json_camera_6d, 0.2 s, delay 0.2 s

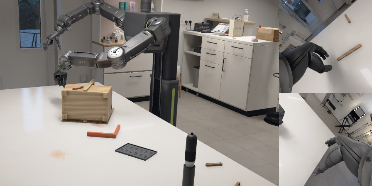R -562 -288 2342, -3 97 26, -79 13 -60, 81, tips 13 -11 103, 20 89 104, 5 89 105, -8 34 56, -18 33 51. L -455 -48 2128, -3 96 26, 61 23 -76, 26, tips 12 -20 105, 20 -59 105, 5 -59 105, -8 -34 55, -18 -33 50. Base. Camera 622, 4 -97 -26
{"right": {"position": [-0.562, -0.288, 2.342], "rotation": [0.618, 0.223, -0.754, -0.785, 0.135, -0.604], "gripper": 0.081, "thumb": [0.013, -0.011, 0.103], "index": [0.020, 0.089, 0.104], "middle": [0.005, 0.089, 0.105], "ring": [-0.008, 0.034, 0.056], "little": [-0.018, 0.033, 0.051]}, "left": {"position": [-0.455, -0.048, 2.128], "rotation": [0.793, -0.136, 0.594, 0.609, 0.225, -0.761], "gripper": 0.026, "thumb": [0.012, -0.020, 0.105], "index": [0.020, -0.059, 0.105], "middle": [0.005, -0.059, 0.105], "ring": [-0.008, -0.034, 0.055], "little": [-0.018, -0.033, 0.050]}, "base": [0.000, 0.000, 0.000]}

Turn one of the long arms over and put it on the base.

{"right": {"position": [-0.563, -0.287, 2.342], "rotation": [0.619, 0.223, -0.753, -0.785, 0.129, -0.606], "gripper": 0.081, "thumb": [0.013, -0.010, 0.103], "index": [0.020, 0.089, 0.104], "middle": [0.005, 0.089, 0.105], "ring": [-0.008, 0.033, 0.056], "little": [-0.018, 0.033, 0.051]}, "left": {"position": [-0.458, -0.036, 2.168], "rotation": [0.822, -0.116, 0.557, 0.568, 0.235, -0.789], "gripper": 0.029, "thumb": [0.012, -0.019, 0.105], "index": [0.020, -0.060, 0.105], "middle": [0.005, -0.061, 0.105], "ring": [-0.008, -0.034, 0.055], "little": [-0.018, -0.033, 0.050]}, "base": [0.000, 0.000, 0.000]}
